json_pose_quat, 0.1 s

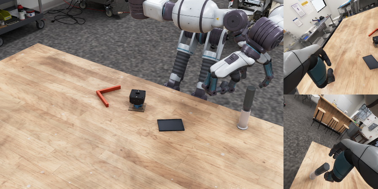R 544 480 1014, 2 2 -100, 26 96 3, 66, tips 21 14 153, 34 101 154, 9 101 154. L 829 426 1074, 0 0 -100, -77 64 0, 1, tips 24 -42 133, 27 -74 135, 9 -54 93. Base. Camera 1772 676 1699, -71 -42 -56, -52 85 3
{"right": {"position": [0.544, 0.480, 1.014], "rotation": [0.010, 0.132, 0.991, 0.013], "gripper": 0.066, "thumb": [0.021, 0.014, 0.153], "index": [0.034, 0.101, 0.154], "middle": [0.009, 0.101, 0.154]}, "left": {"position": [0.829, 0.426, 1.074], "rotation": [0.000, -0.423, 0.906, -0.003], "gripper": 0.001, "thumb": [0.024, -0.042, 0.133], "index": [0.027, -0.074, 0.135], "middle": [0.009, -0.054, 0.093]}, "base": [0.000, 0.000, 0.000]}

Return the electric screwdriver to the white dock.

{"done": true}
